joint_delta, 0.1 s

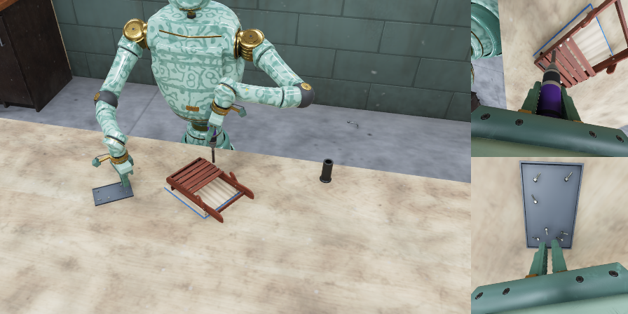R joints 55 18 -49 72 84 -119 -62, 548 -164 40, 0 0 -100, -66 -75 1, 9. L joints 72 51 -62 125 118 -103 16, 405 149 220, 3 -34 -94, 100 8 1, 32. Torso joints 313. Base. Camera 1659 533 1214, -74 -17 -65, -22 98 0

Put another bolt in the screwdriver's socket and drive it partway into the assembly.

R500500500500500501499501 L497500500501497502500469
